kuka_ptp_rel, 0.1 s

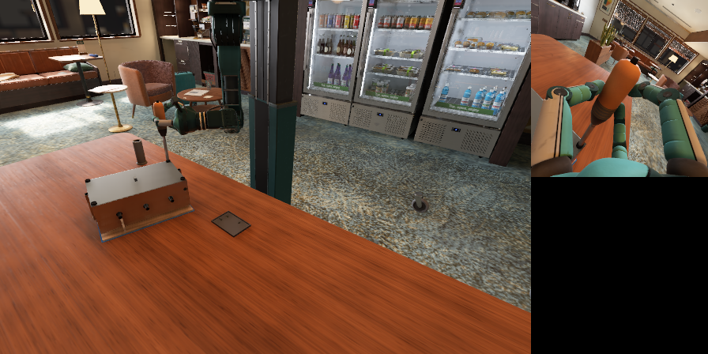R joints -58 -11 126 -85 -82 156, 366 13 294, 45 -89 -4, -89 -45 -1, 33, tips 0 -33 151, 18 10 149, -19 11 149. Torso joints 689. Base. Camera 618 1034 616, -49 -71 -50, -83 56 1

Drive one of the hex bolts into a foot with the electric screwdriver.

PTP_REL {A1 0.00, A2 0.01, A3 -0.13, A4 -0.01, A5 0.01, A6 0.11}
GRIP(18.3)
